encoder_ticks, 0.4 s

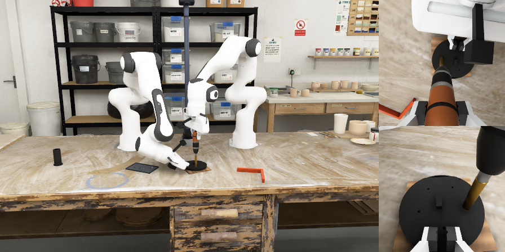R joints 23 35 1 128 87 61 20, 452 -37 36, -26 85 -47, 96 29 0, 10. L joints 10 11 30 129 -8 41 -20, 473 15 188, 0 0 -100, -91 -41 0, 32. Camera 2013 -113 618, -97 6 -24, 6 100 0
2310,2441,2055,3504,3037,2743,2276,10,2163,2179,2387,3516,1954,2516,1819,32

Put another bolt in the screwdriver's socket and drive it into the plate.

2310,2444,2055,3503,3038,2742,2275,10,2160,2155,2393,3511,1971,2542,1809,0
